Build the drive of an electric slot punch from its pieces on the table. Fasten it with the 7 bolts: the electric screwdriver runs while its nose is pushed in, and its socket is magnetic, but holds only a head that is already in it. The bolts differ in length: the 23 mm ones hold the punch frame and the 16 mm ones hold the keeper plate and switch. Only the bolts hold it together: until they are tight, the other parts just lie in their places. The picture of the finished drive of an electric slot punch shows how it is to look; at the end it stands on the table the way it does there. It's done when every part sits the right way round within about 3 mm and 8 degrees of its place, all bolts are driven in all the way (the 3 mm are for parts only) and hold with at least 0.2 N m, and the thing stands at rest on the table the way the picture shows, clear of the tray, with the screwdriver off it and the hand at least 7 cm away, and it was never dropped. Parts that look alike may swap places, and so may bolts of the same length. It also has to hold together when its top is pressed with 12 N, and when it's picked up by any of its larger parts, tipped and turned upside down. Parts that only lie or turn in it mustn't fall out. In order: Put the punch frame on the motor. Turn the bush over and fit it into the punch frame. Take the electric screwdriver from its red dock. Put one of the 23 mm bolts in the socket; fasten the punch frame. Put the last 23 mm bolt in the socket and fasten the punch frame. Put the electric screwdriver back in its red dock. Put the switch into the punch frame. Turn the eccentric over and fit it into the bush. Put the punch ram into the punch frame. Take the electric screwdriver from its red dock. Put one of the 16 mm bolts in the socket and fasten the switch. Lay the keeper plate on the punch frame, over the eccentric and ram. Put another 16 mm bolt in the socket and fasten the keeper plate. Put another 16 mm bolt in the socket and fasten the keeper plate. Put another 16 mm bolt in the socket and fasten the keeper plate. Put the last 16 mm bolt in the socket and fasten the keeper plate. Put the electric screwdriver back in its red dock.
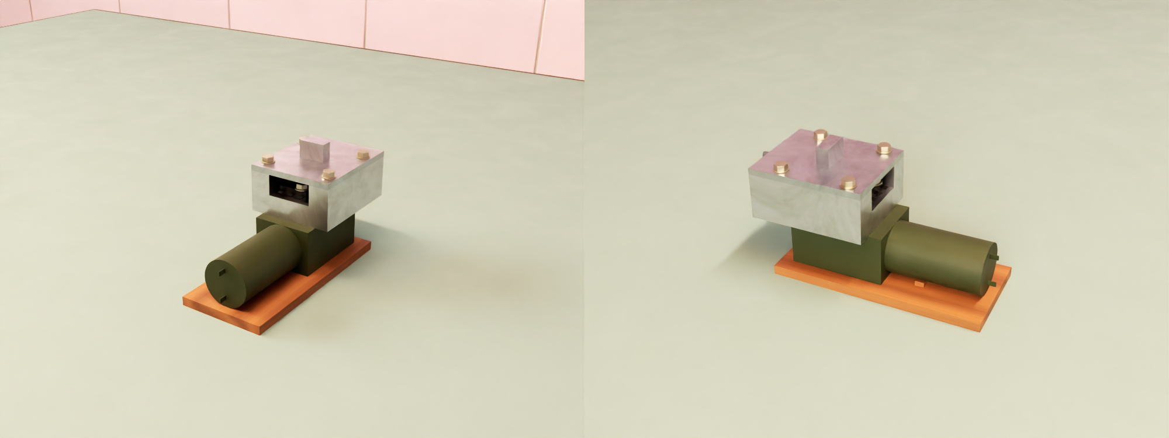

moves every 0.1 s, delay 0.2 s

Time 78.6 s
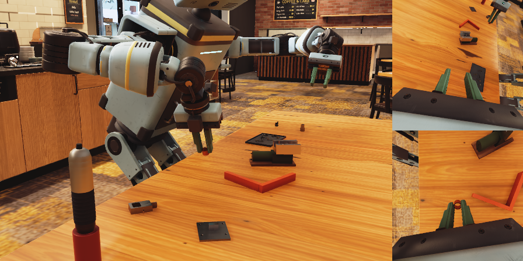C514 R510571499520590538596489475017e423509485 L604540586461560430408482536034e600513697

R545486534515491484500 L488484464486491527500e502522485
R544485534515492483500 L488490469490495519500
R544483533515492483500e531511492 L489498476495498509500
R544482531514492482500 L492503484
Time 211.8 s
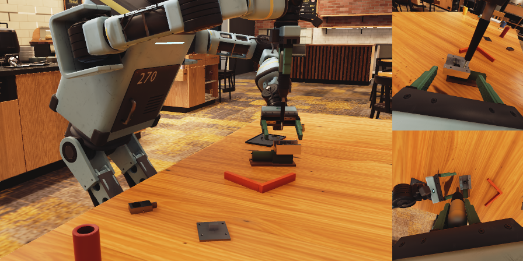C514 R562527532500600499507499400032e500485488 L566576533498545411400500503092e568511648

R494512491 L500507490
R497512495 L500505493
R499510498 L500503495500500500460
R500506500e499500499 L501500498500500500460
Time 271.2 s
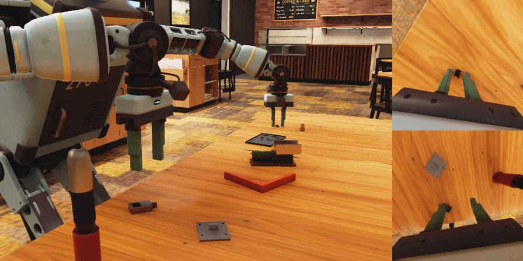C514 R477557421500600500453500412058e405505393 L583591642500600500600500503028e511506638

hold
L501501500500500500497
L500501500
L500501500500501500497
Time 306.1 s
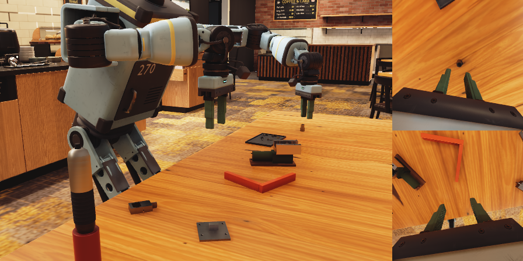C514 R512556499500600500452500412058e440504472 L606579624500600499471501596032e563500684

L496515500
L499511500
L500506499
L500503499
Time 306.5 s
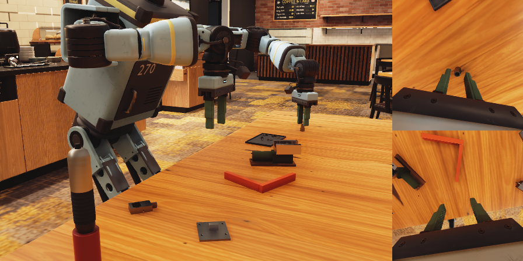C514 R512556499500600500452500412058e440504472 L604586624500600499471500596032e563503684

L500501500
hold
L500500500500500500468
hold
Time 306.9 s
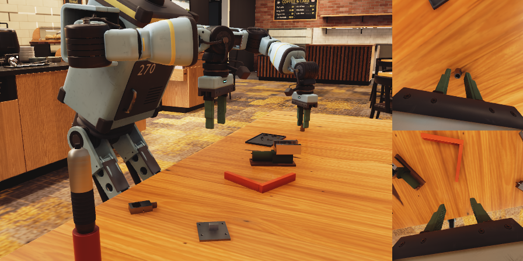C514 R512556499500600500452500412058e440504472 L604587624500600499471501596032e563504684

hold
hold
hold
hold
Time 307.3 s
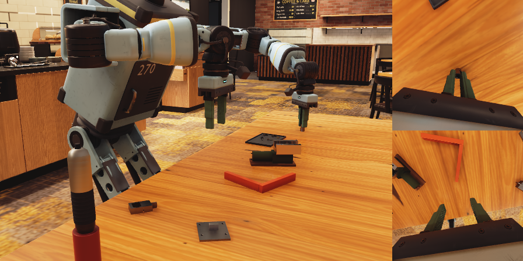C514 R512556499500600500452500412058e440504472 L604587624500600499471501596012e563504684

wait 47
R500500500500500500476
R501500502501501499500 L500499500
R502499506502502497500 L500496499
R506498515505506494500 L500490499
R510497526509510490500 L500484499
R514497538514514486500 L493480493496500505500
R518496547518517484500 L483478485491501513500
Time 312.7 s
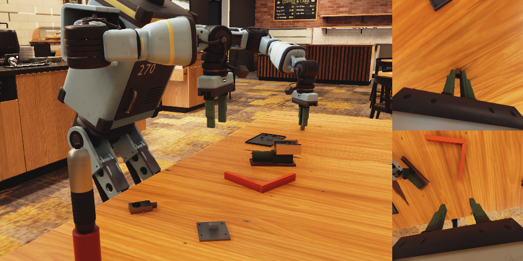C514 R514556504507600505447508416040e438505472 L604584623500600499471501596012e563502684

R518495551521518483500e492511500 L474479476485501520500
R517495551523518483500 L467481469480501526500
R517493551525517484500 L463481465477501529500
R518491551526516485500 L463481464476501530500
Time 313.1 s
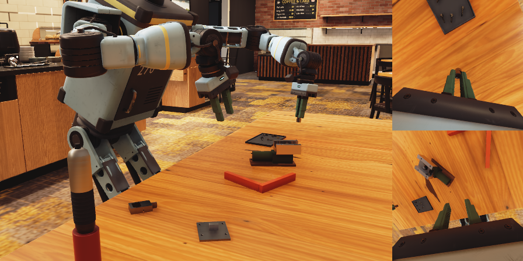C514 R521554521531592524435538434034e436509472 L597576617482598487471508595012e563502685

R518491552527515486500 L463480465476501531500e500522491
R517492551529514487500e504531509 L462480465476501531500
R516492551530512488500 L461480464476501530500
R516491551530509488500 L462479465476500530500
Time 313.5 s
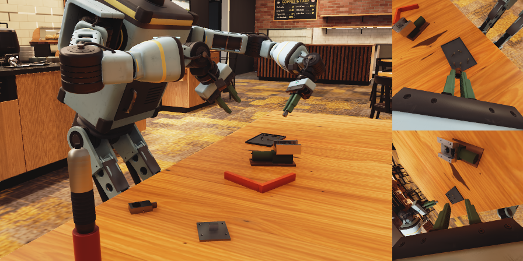C514 R530551547561565546437574478034e436522474 L578566600439565455464527589012e563513681

R516494547526507490500 L462480466476500530500
R518495539521506492500 L463478467476500530500
R518498527514503495500 L468480472479500527500
R516502516e514515515 L476484478482500522500
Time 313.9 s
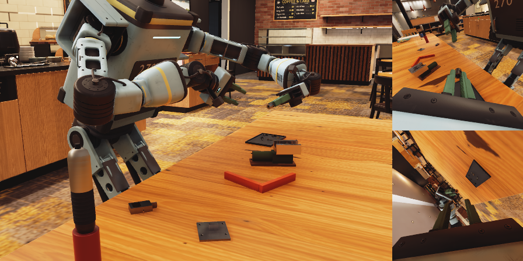C514 R536547565574536557448584515034e439539482 L563558587421520442451537579012e560524677

R511502508 L484489485487500515500
R506502504 L490493492493500509500
L495496496497500505500
hold
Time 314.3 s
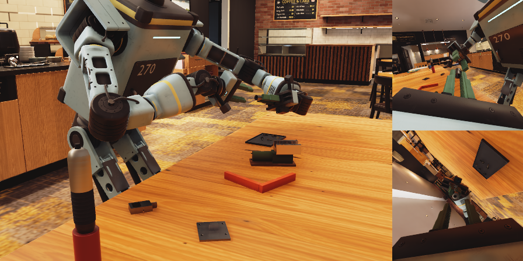C514 R543547574577526558452584527034e445549491 L552550577422476443438538569012e555539670

hold
hold
hold
hold
hold
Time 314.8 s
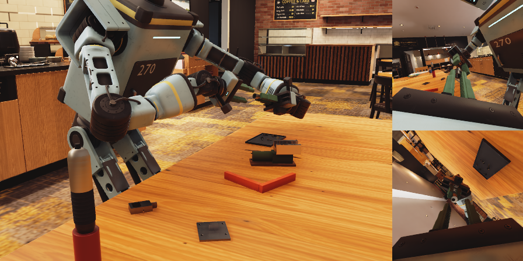C514 R543548574577526558452584527034e445549491 L551549576422473443437537568012e555539670

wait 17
R501500500
R502500499
R504500499500501500500
R507501499
R509501501499501501500
R509501501
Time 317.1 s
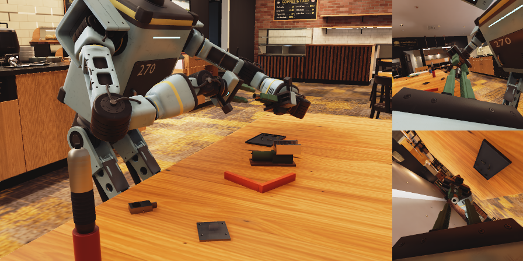C514 R545548574578526558452584527034e446549491 L551549576422473443437537568012e555539670

R508502502
R506502502 L499500500
R504501502
hold
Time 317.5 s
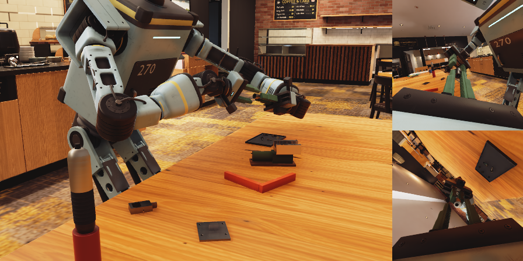C514 R548548574578527557452584526034e449549493 L551549576422473443437537568012e555539670

hold
R500500500500500500466
hold
hold
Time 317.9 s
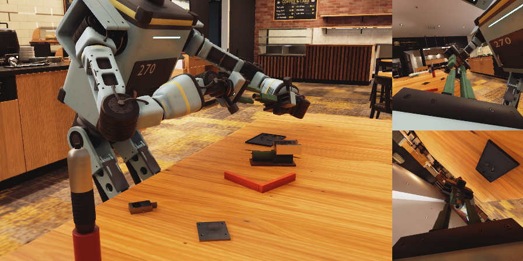C514 R549549575578527557452584526034e450549493 L551549576422473443437537568012e555539670

hold
hold
hold
hold
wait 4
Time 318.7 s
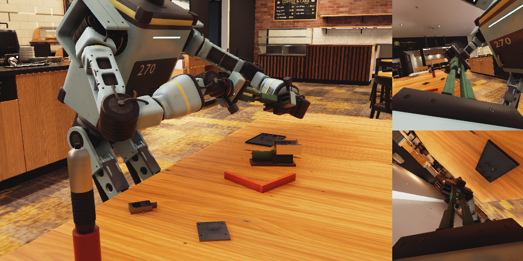C514 R549549575578527557452583526017e450549493 L551549576423473443437537568012e555539670

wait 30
L500500500500500499515
L500500500500500499512e502496501
hold
hold
hold
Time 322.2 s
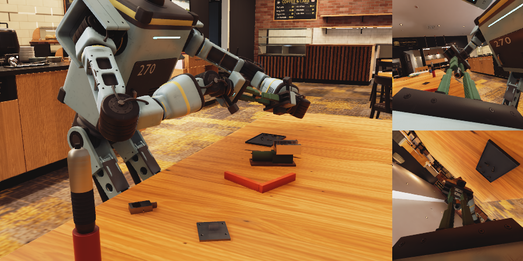C514 R549549575578527557452584526017e450549493 L551549576422473443437538568024e555538670

L501501502
L503501503
R499499498 L508502507
R497498496 L514504511
R499501490497501505500 L517506515502500498500
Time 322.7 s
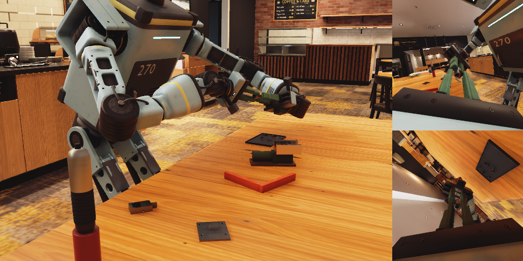C514 R549549575578527557452584526017e450549493 L552549577422474443437538568024e555538670

R505507480493501512500e511471484 L516507517505500494500
R512514469488501521500 L513506518511500486500
R518520457483502528500 L510506519517500477500
R520521452480502532500 L510505521521500471500e511457530
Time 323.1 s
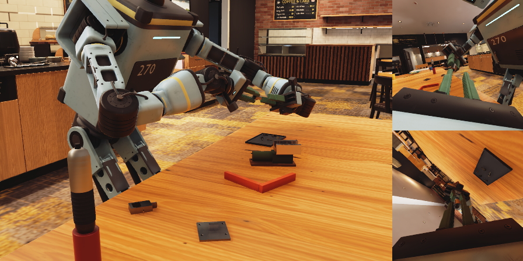C514 R550550568574540554442579521017e454538487 L559552584421482442440538570024e557534674

R520519452479503533500 L511506523523500469500
R519517453479503532500 L512505523523500469500
R516516455480503530500 L511505523522500471500
R513514458481503527500 L512503523522500472500
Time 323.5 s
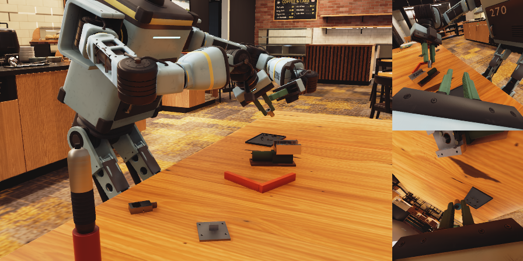C514 R559559547545583533412546506017e471520489 L564555594425536444456537582024e561516686

R511512463482503523500 L512502524522500471500e500464513
R509510469485503519500 L513501525523500470500
R506507479490502513500 L513501527523500470500
R504503488494501507500 L514500527522500470500
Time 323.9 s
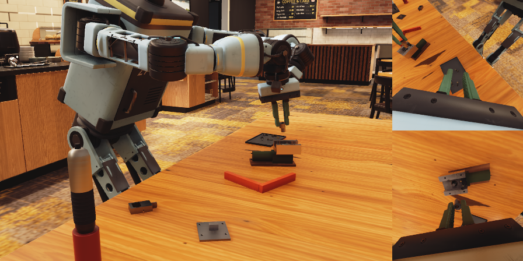C514 R564565529509599507400509502017e487511503 L569556604451580464470524592024e561501692

L513500523520501474500
L510499518516500480500
L506499511511500486500
L504499506506500492500
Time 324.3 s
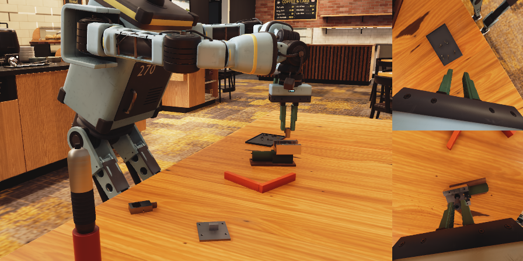C514 R565566525500600499400500503017e490510507 L575556615490599492477506597024e560493693

hold
L500500501
hold
hold
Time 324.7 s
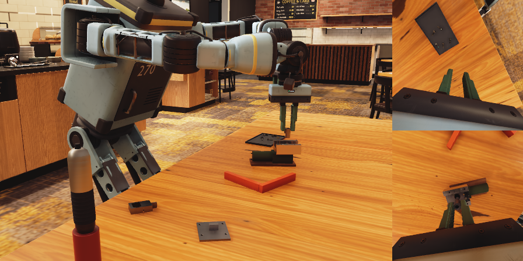C514 R565566525500600499400500503017e490510507 L576556617500600499476501597024e560492692

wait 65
R500501499
hold
R500502499
R499503500
R499504500
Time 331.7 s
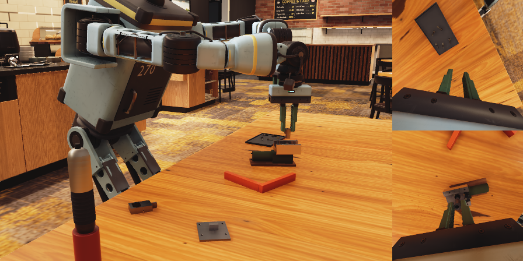C514 R565567524500600500400500503017e490510507 L576556617500600499476501597024e560492693

R499505499
R499505499500499500500
R499505500
R500504500
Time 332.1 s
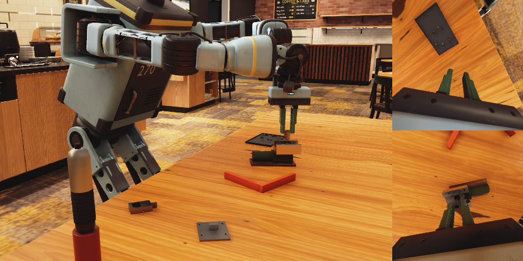C514 R565568524500600500400500503017e490511507 L576556617500600499476501597024e560492693

R500504499
R500503499
R500503500
R500504500
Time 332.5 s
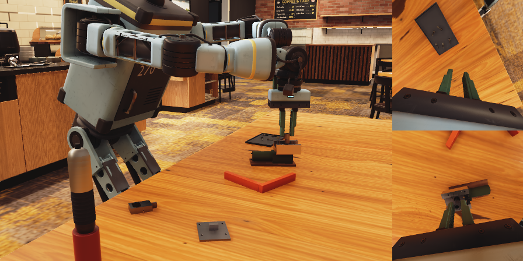C514 R565570524500600500400500502017e490512507 L576556617500600499476501597024e560492693

R500506501e500499502
R500508501
R500511500
R499512500
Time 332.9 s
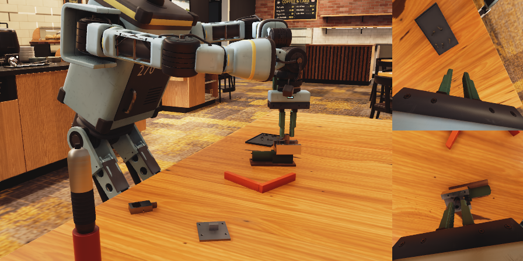C514 R565570524500600499400500503017e490511507 L576556617500600499476501597024e560491692

R499506500
R500505500
R500506500
R500505500
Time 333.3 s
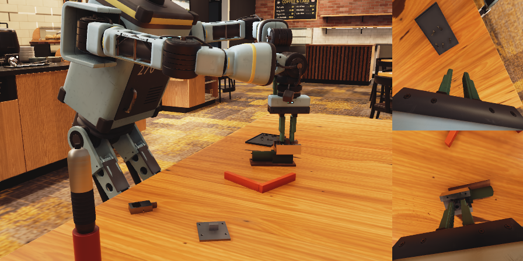C514 R565574524500600500400500502017e490513507 L576556617500600499476501597024e560491692

R499504500
R499503500
hold
R499501500
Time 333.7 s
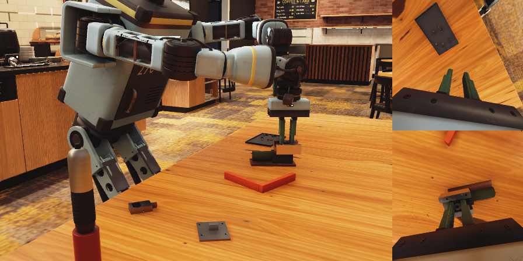C514 R565576524500600500400500502017e490514508 L576556617500600499477501597024e560491692

hold
hold
hold
hold
hold
R499502500
R499503500
hold
R499504500
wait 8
Re498521504
hold
hold
